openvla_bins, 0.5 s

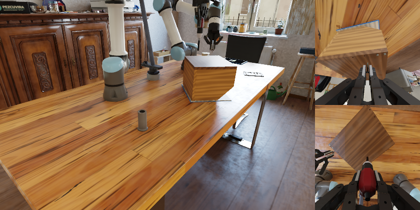R 245 -468 1148, -1 90 43, -59 34 -73, 30. L 366 -388 1343, -10 99 -11, 99 9 -12, 6. Camera 489, 1 -90 -43

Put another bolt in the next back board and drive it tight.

128 128 128 128 128 128 60 122 140 130 125 127 129 1
